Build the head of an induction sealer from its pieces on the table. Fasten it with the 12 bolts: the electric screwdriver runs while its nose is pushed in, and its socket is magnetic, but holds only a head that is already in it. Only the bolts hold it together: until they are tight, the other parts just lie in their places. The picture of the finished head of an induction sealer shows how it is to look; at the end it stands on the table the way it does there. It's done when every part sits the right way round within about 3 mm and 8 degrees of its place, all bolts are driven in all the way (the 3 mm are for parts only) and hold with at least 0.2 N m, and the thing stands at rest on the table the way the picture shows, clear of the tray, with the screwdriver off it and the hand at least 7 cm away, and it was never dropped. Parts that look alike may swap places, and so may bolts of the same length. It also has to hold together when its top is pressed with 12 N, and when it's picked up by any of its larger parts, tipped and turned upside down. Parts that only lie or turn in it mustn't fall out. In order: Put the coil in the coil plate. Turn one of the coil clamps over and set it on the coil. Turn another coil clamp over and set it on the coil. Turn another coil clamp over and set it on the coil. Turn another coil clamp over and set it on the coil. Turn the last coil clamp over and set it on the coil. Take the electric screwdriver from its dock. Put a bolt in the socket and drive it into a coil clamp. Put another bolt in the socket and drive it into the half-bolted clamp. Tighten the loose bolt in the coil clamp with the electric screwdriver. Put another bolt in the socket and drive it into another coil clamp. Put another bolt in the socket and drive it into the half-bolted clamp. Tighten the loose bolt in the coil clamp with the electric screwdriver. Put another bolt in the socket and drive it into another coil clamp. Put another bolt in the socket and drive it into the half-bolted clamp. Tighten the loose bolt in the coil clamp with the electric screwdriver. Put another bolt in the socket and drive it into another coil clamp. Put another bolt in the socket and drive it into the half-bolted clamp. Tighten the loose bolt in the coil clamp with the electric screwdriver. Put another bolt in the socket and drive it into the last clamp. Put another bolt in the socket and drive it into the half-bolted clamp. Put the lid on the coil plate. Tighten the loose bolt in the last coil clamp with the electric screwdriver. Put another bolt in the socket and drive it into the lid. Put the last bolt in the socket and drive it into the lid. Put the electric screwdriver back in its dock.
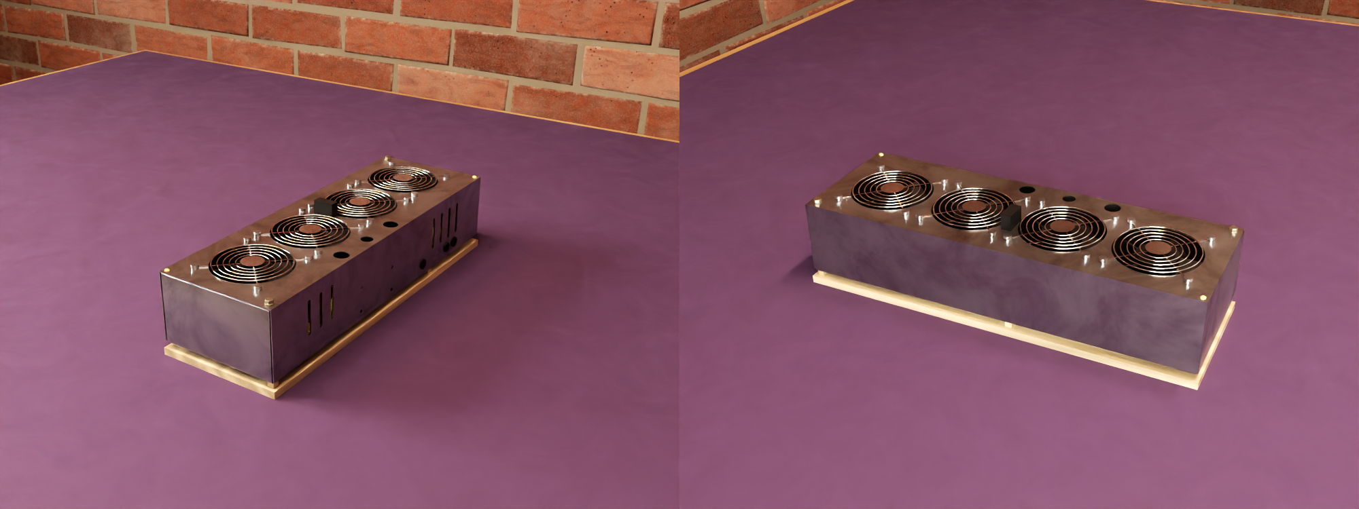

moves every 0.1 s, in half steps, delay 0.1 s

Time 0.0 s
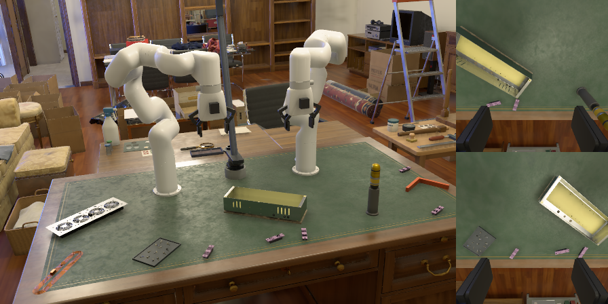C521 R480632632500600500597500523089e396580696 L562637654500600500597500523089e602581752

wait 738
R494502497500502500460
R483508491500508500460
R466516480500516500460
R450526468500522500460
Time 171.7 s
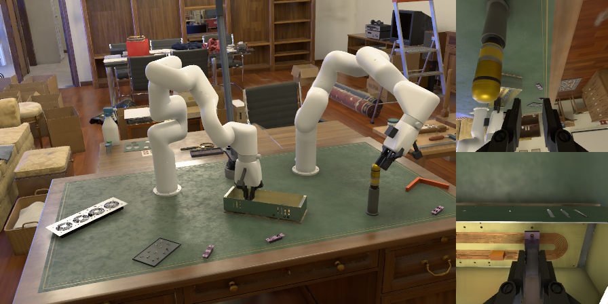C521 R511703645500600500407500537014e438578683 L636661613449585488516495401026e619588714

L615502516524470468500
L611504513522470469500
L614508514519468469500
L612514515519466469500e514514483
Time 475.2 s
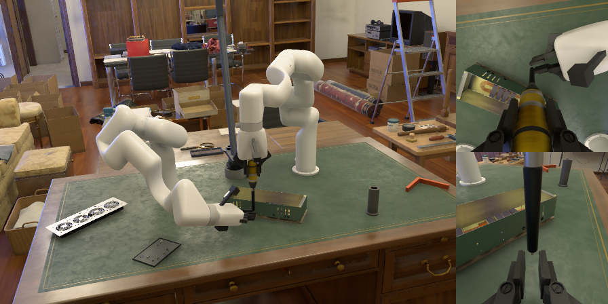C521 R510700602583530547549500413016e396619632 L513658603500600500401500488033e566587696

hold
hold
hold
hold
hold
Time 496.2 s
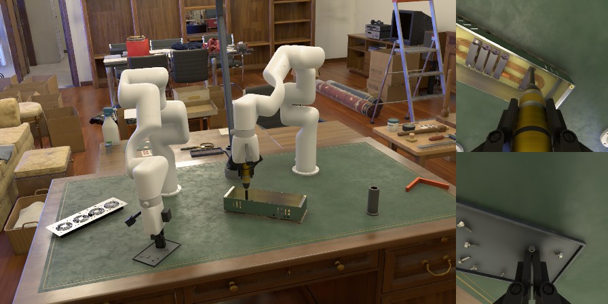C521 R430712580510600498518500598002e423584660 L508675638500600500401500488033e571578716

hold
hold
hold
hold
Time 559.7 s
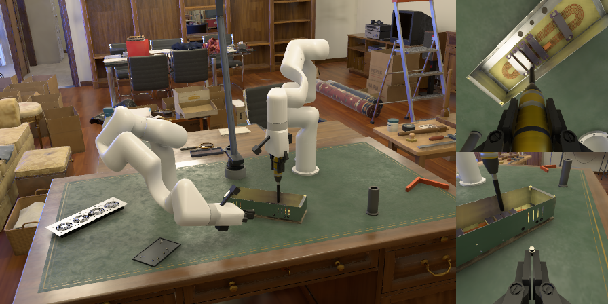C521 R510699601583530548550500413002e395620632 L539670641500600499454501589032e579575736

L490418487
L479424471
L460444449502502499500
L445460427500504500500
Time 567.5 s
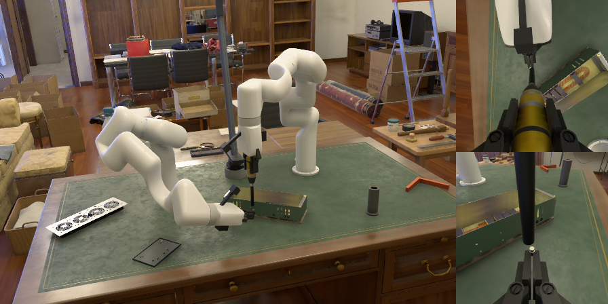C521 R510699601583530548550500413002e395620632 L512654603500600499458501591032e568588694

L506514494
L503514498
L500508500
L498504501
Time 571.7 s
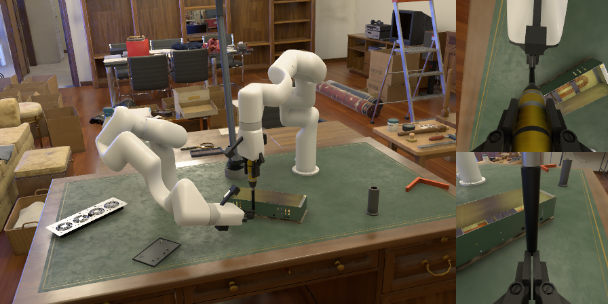C521 R510699601582531547550500413002e395620632 L513658603500600500436500577032e568588694

L500500500500432500500
L497498499499446498500
L500498500500484500500
L502498499500504500500
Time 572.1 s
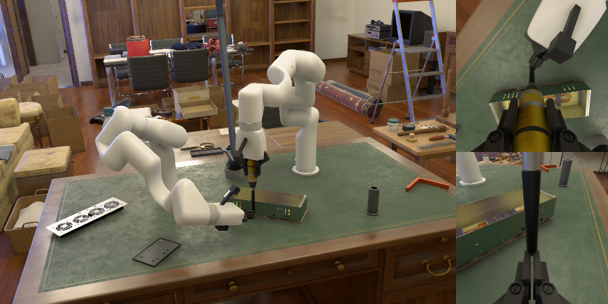C521 R510699601582531548550500413002e395620632 L513658603500600500414501551032e567588695

L502498499500478500500
L502498499500442500500
L502498499499426498500
L503498501500424500500
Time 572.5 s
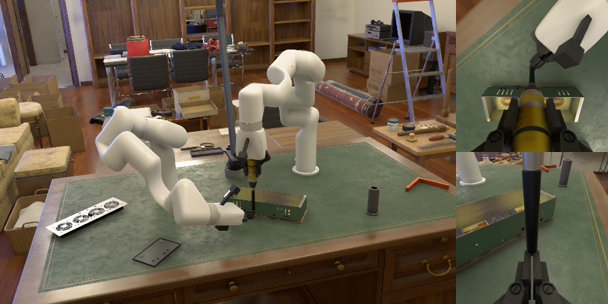C521 R510699601583530548550500413002e395620632 L513658603500600500403500524032e567588695

L502498499499422498500
L500498500499438498500
L499498498499476498500
L500498500500508500500
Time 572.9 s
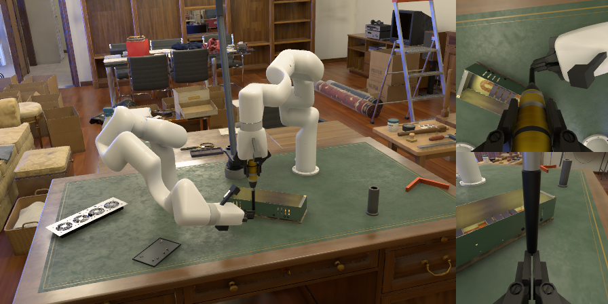C521 R510699601583530548550500413002e395620632 L513658603500600500401500484032e566588695

hold
L500496500
L499496498499500498500
hold
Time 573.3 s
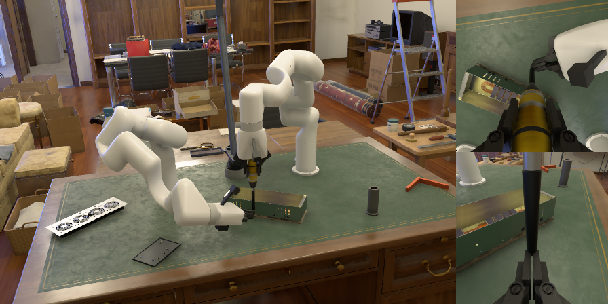C521 R510699601583530548550500413002e395620632 L513658603500600500401500489032e566588695

L500496500
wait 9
L502498499
hold
R500502500500500500510
hold
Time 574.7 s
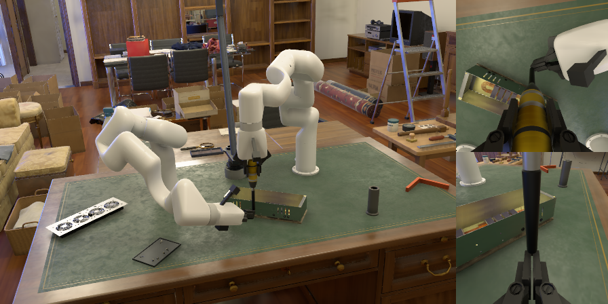C521 R510699601583530547550500413002e395620632 L513658603500600500401500489032e566588695

L500498500
L498500501500500500500
hold
L500500500
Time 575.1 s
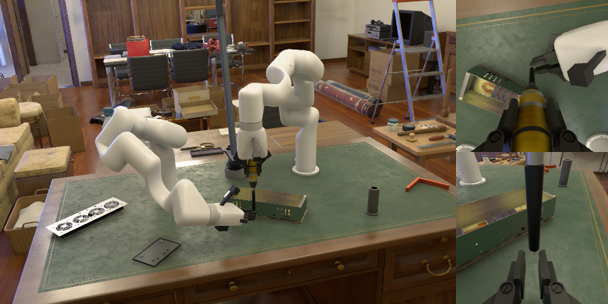C521 R510699601583530548550500413016e395621632 L513658602501600500401501489032e566588695

hold
hold
hold
hold
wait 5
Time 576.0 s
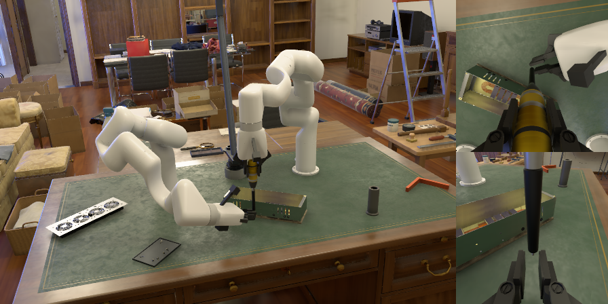C521 R510699601583530548550500413016e395621632 L513658602501600500401501489032e566588695

hold
hold
hold
hold
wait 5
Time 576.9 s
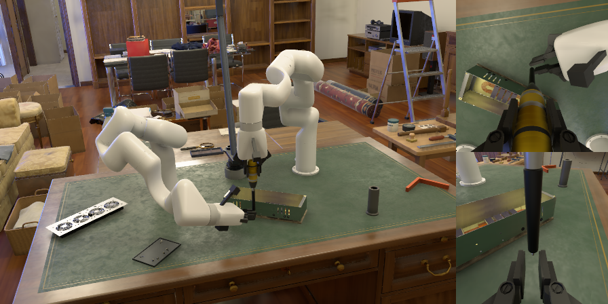C521 R510699601583530548550500413016e395621632 L513658602501600500401501489032e566588695

hold
hold
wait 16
R490500494 L500490500
R474502487 L501480502
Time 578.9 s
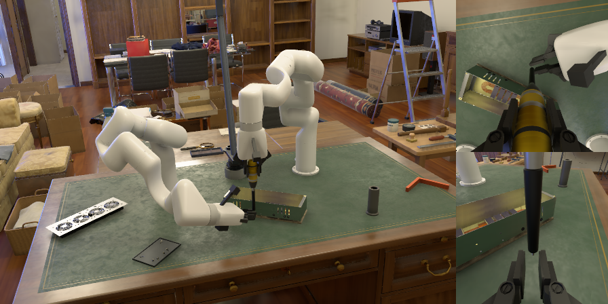C521 R510699601583530548550500413016e395621632 L513658602501600500401501489032e566588695

R451504475504504507500 L508474509
R435506470512508516493 L519480521
R427504468528514533500 L538492538
R424506471542524550500 L553498557
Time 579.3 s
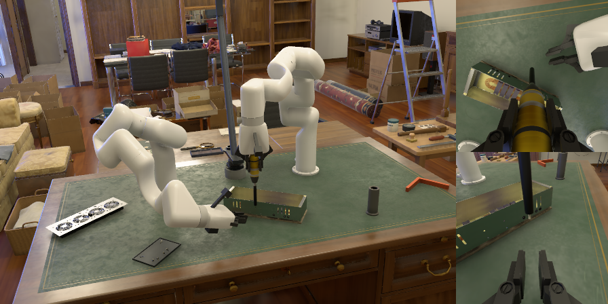C521 R498700595581536546544514411010e393616635 L517654607501600500401501489032e568584700

R430502473549532558500 L563500570
R429502476549536562500 L567506577
R427504477548540560500 L563520570
R427500477545544560500 L553532562
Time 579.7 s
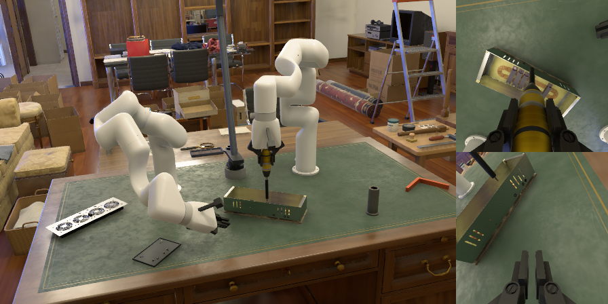C521 R483701590574553541507555417008e399604641 L530656621500600499401500489032e575577717

R428502478544548558500 L535548542
R428500474541550557500 L517558522
R433502476538552555500 L502552508
R432502474535556554500 L498536501
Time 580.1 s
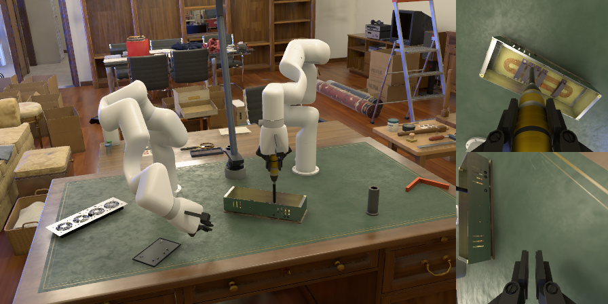C521 R468701585563570535455569443008e406595646 L535667627501600500401501489032e577577721

R432502477533560550500 L497516499
R427500477531564551500
R425500478527566549500
R429500476524566546500
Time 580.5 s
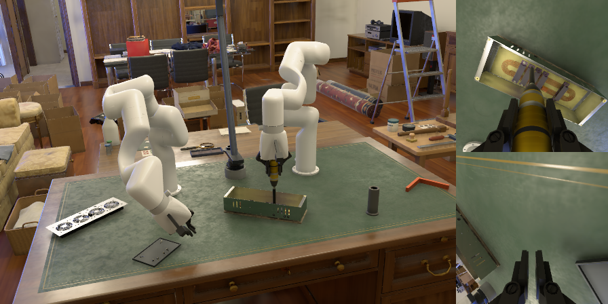C521 R454701580549583527417554486008e412590651 L534669627501600500401501489032e577577720

R426502475521570546500
R429500476518572545500
R430500477515574542500
R428502478511574540500
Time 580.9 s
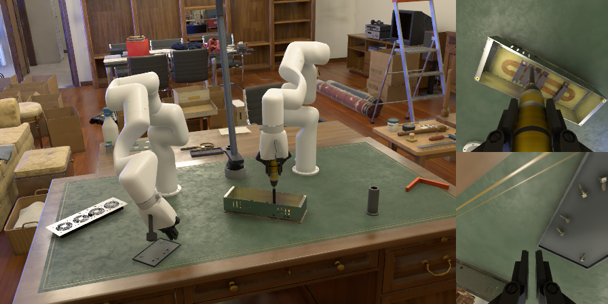C521 R439701575534593517411525538008e415588654 L534669627501600500401501489032e577577720

R430500477507576537500
R431498475504576536500
R437502478503570530500
R446504482500560525500
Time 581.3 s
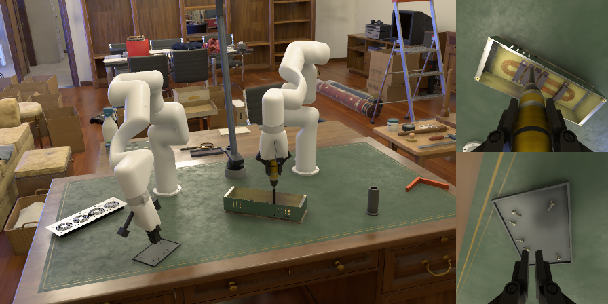C521 R425701570517598508439504579008e418586656 L534669627501600500401501489032e577577720

R461510488498542517500
R477514492497526511500
R489516497498512505500
hold
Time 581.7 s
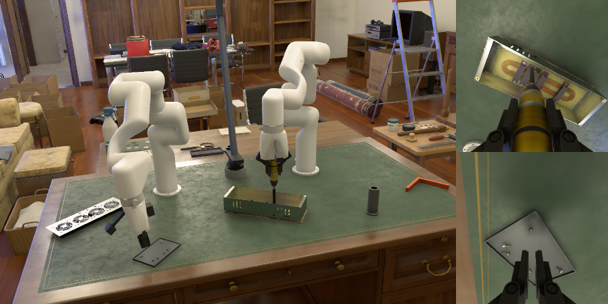C521 R419704568510599504458501591008e419587655 L534669627501600500401501489032e577577720

hold
hold
hold
hold
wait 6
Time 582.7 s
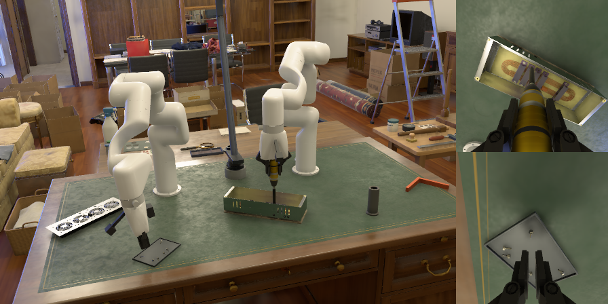C521 R419704568510599504458501591008e419587655 L534669627501600500401501489032e577577720

hold
hold
hold
hold
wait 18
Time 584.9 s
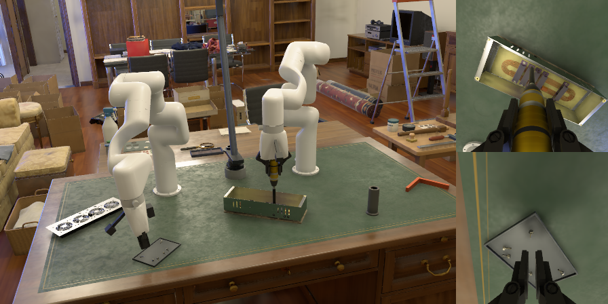C521 R419704568510599504458501591008e419587655 L534669627501600500401501489032e577577720

hold
hold
hold
hold
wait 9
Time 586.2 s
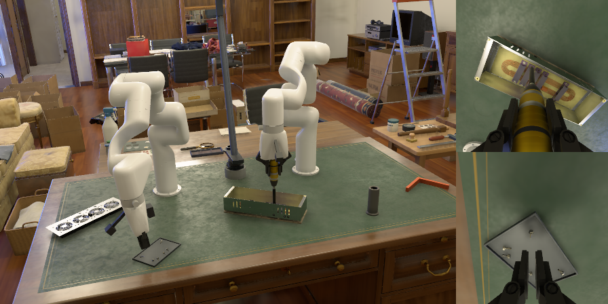C521 R419704568510599504458501591008e419587655 L534669627501600500401501489032e577577720

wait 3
R500502500
R500514500500504500500 L502502499
R503526501500506500500 L503508501
R503536501501508502500 L503512501
R503532501500506500500 L501512502
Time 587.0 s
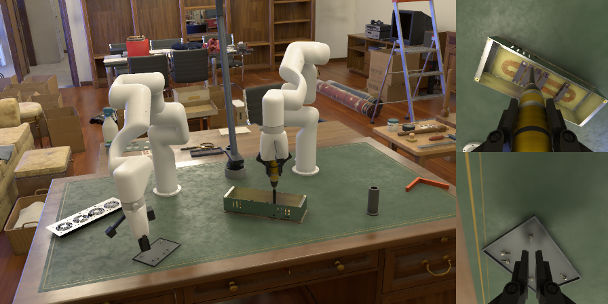C521 R420708568510599504461500592008e419588653 L535671627501600500401501489032e577577720

R502524499500504500500 L500510500
R500518500 L499508503
R501510497 L500502500
R500506500
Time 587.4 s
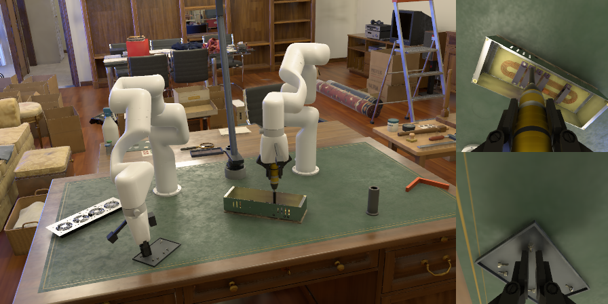C521 R420712568510599504462500593008e419590651 L535673627501600500401501489032e576577719

R500506500 L501498497
L498498497
R500506500
R498508501 L496498500
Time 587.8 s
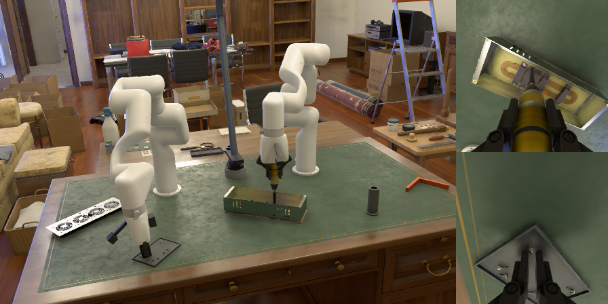C521 R420712568510599504463500593008e419590651 L534673627501600500401501489032e576577719

hold
L498500501
L500502500
L500502500
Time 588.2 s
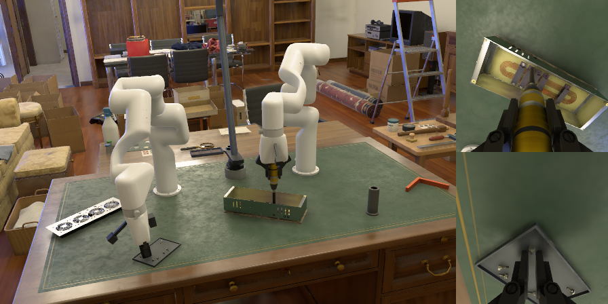C521 R420712568510599503462500593008e419590651 L534673627501600500401501489032e576577719

L501504502
L502502503
L502502503
L499500503
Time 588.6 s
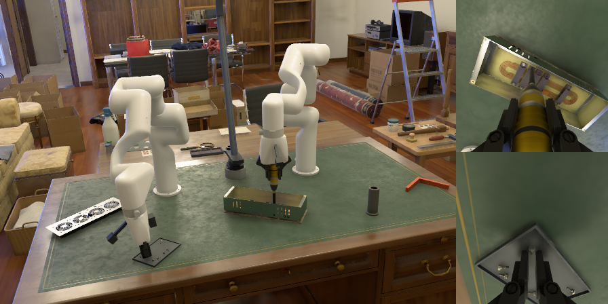C521 R420712568510599503462500593008e419590651 L534674627500600499401500489032e576577719

L498500501
hold
L499498498
L501500497
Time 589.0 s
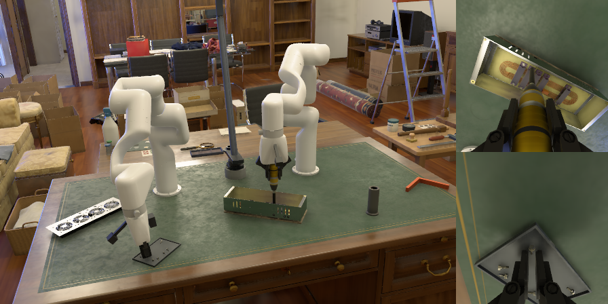C521 R420712568510599503462500593008e419590651 L534674627501600499401501489032e576577719

L502500499
L501498502
hold
L498498501
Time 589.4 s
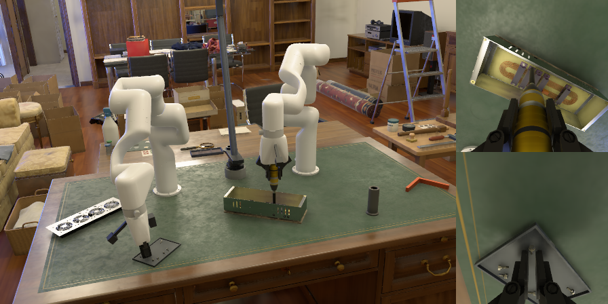C521 R420712568510599503462500593008e419590651 L534674627500600499401500489032e576577719

L499500498
hold
hold
L501500502
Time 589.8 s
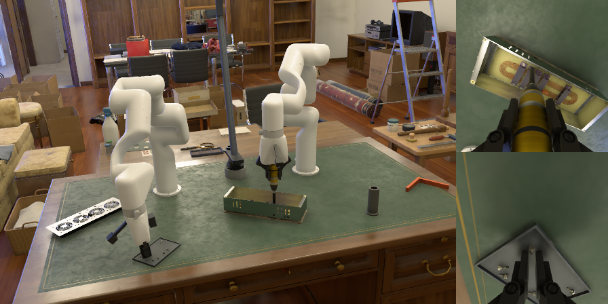C521 R420712568510599503462500593008e419590651 L534674627501600500401501489032e576577719

hold
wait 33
R499506503 L501504502
R498504501 L501506502
L501510502
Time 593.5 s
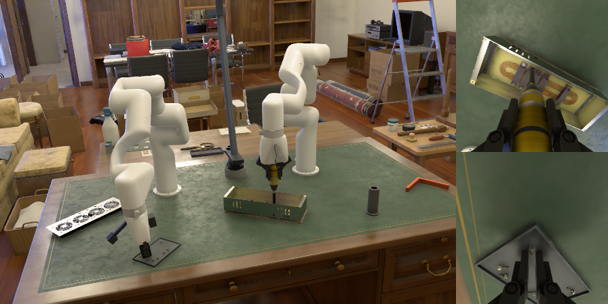C521 R420712568510599503462500593008e419590651 L534674627500600499401500489032e576577719

L499512503
R497504499 L499512503
R497506499 L500512504
hold
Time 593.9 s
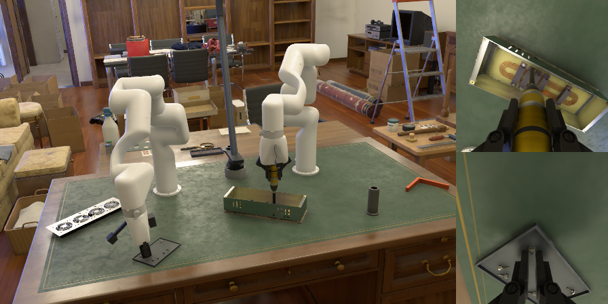C521 R420712568510599504462500593008e419590651 L534674627501600499401501489032e576577719

hold
L501510502
hold
L501512502
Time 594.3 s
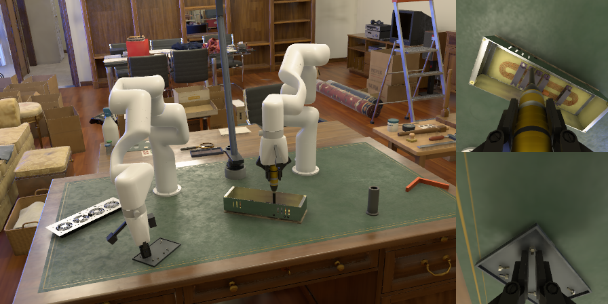C521 R420712568510599504462500593008e419590651 L534675627501600499401501489032e576577719

hold
hold
hold
hold
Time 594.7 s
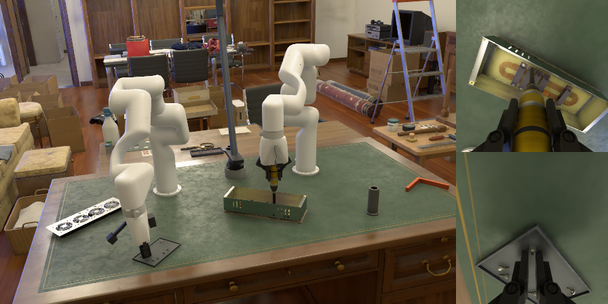C521 R420712568510599504462500593008e419590651 L534675627501600499401501489032e576577719

L500512504
hold
hold
hold
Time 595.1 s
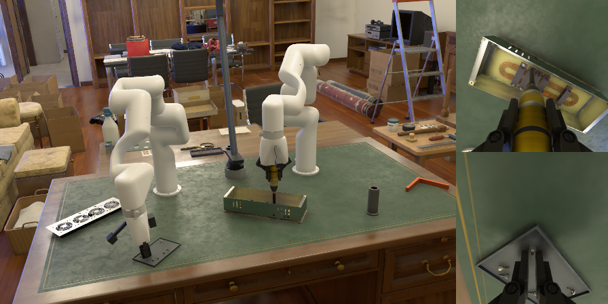C521 R420712568510599504462500593008e419590651 L534675628501600499401501489032e576577719

L501512502
hold
L501512502
hold
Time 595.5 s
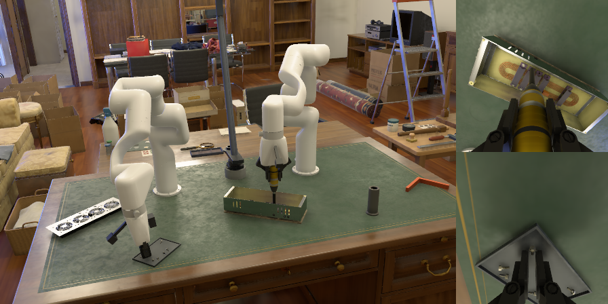C521 R420712567510599504462500593008e419590651 L534675627501600499401501489032e576577718

hold
hold
hold
hold
